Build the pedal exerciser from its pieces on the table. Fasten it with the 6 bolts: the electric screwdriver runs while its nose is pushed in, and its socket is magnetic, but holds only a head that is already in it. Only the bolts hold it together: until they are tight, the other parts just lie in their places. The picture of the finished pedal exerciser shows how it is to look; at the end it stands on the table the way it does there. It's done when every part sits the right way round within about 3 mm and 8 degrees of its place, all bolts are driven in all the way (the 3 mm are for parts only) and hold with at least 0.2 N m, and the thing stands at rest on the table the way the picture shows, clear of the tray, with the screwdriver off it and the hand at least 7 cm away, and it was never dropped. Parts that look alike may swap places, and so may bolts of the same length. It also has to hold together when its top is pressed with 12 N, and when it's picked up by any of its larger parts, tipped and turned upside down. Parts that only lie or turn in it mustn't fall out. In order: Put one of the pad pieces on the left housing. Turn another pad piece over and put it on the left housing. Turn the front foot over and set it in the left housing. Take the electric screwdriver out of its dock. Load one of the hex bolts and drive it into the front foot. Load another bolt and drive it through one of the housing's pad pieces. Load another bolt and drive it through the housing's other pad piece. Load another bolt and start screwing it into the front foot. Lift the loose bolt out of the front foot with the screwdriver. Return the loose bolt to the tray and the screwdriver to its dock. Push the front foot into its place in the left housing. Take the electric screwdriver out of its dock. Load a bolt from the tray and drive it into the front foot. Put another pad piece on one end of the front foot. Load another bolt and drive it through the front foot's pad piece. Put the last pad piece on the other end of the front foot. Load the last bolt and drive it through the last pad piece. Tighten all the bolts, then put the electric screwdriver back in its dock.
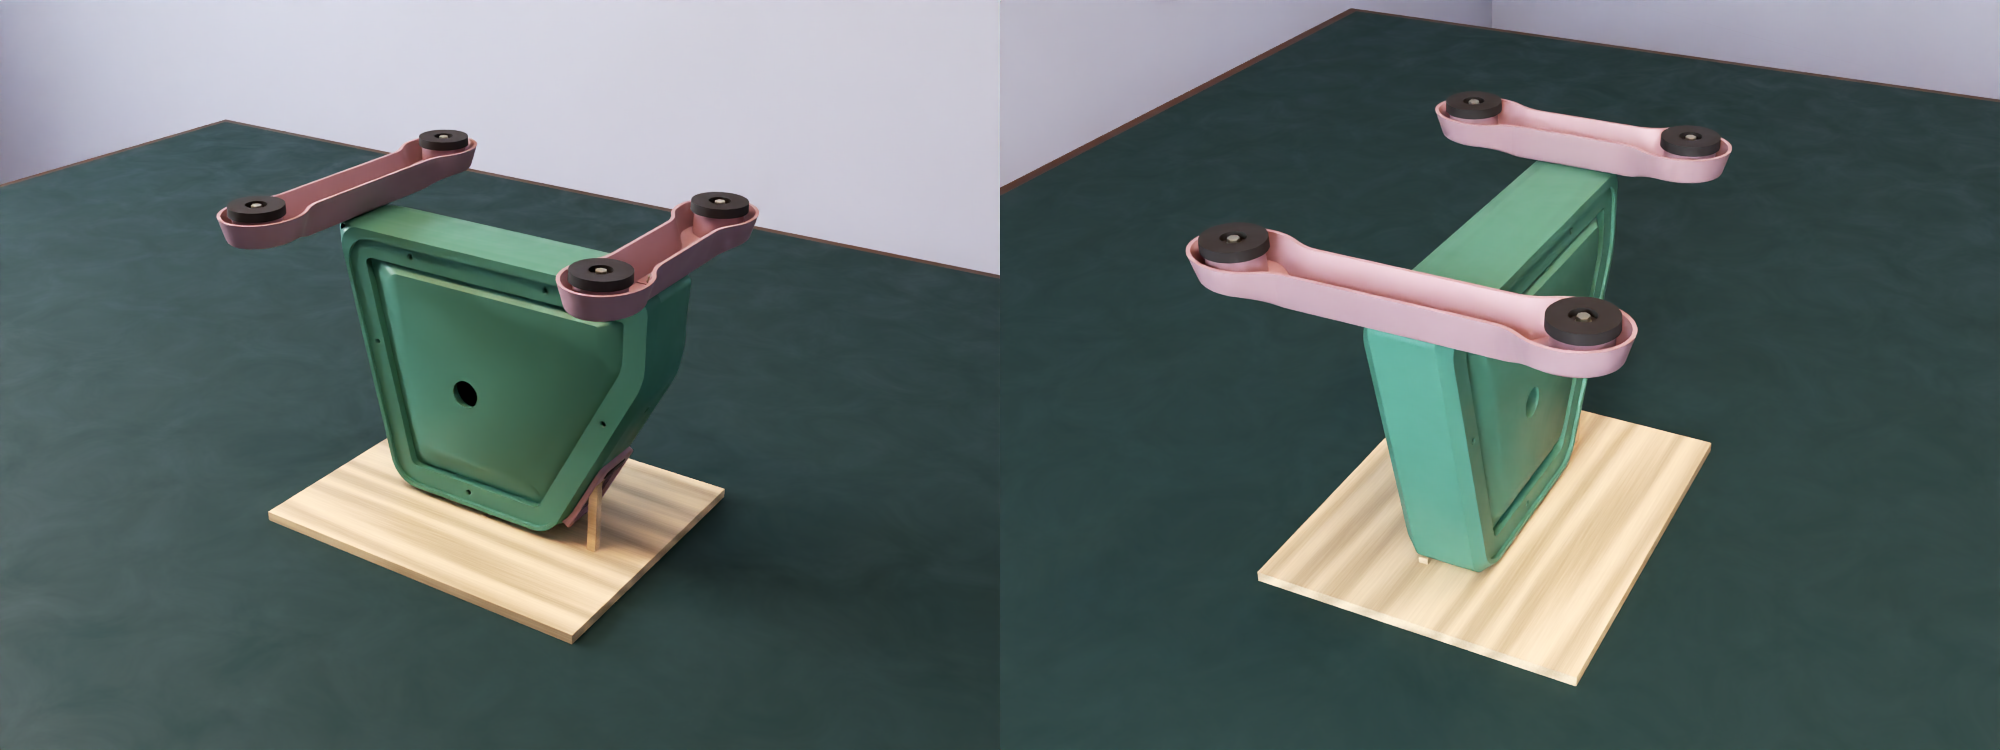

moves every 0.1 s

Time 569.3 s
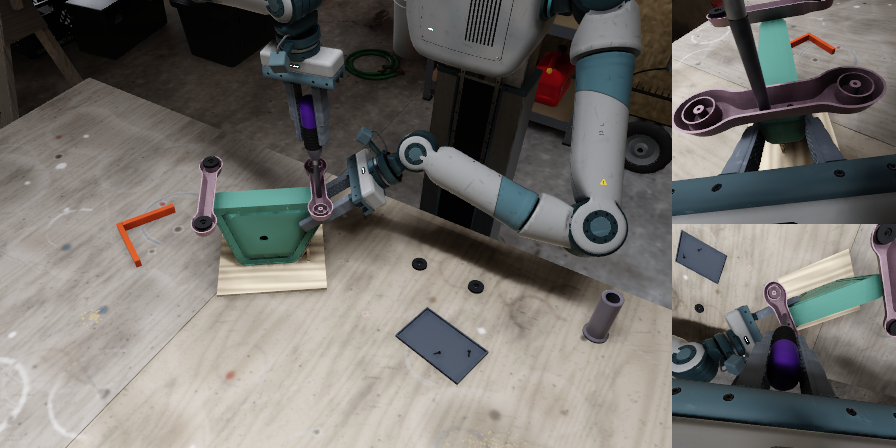C544 R492662475510600502412508546033e432609537 L485711476419558494493500600047e617691450

R501493500501526499500
R501493501501525499500
R501494501501525500500
R501494500501525500500
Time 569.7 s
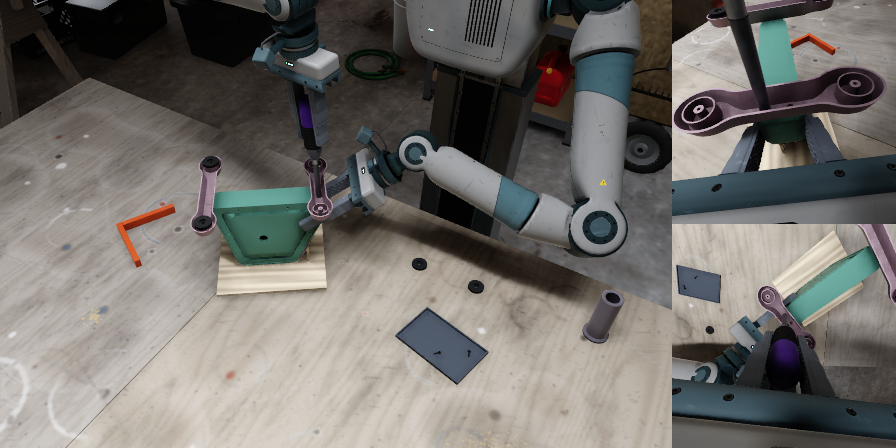C544 R492662475511599501427507568033e431609539 L485710476419558494493500600047e617691450

R501494500501519500500
R501494500
hold
hold
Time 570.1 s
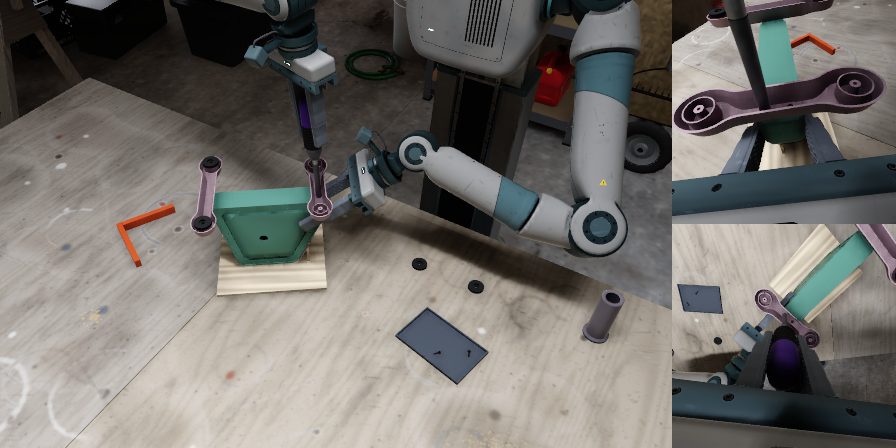C544 R492662475512599501437507577033e431608539 L485710476418557494493500600047e617691450

hold
hold
hold
hold
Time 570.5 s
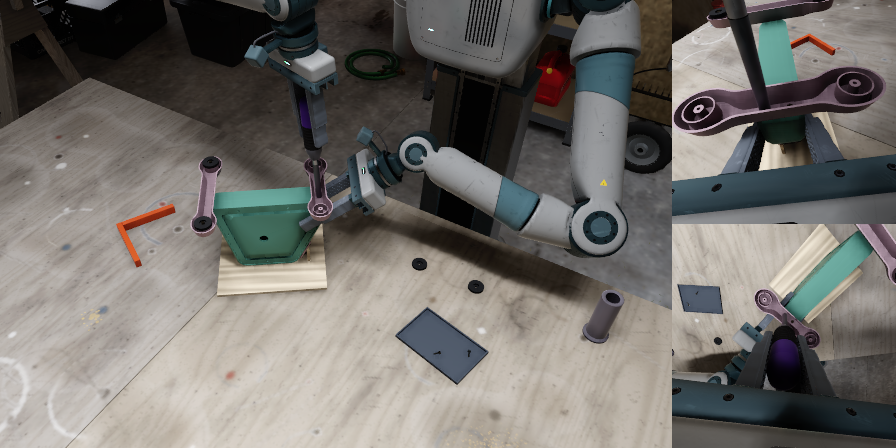C544 R492662475512599501437507577033e431608539 L485711476418557494493500600047e617691450

hold
hold
hold
hold
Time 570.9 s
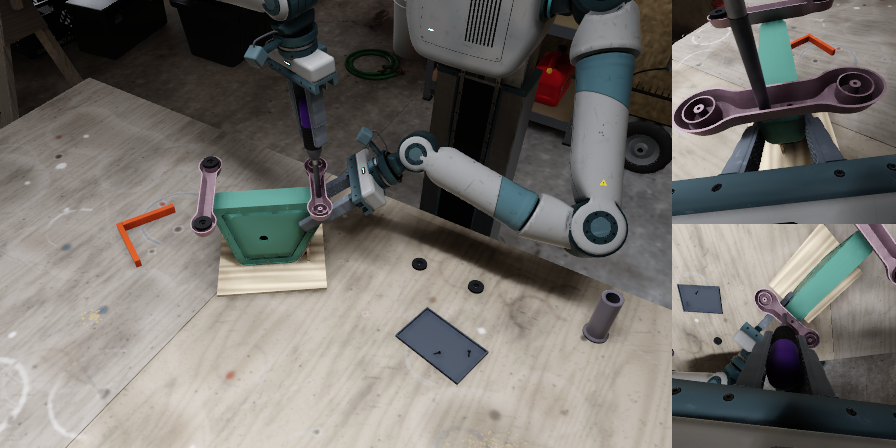C544 R492662475511599501437507577033e431608539 L485711476418557494493500600047e617691450

hold
hold
hold
R501495501500504501500
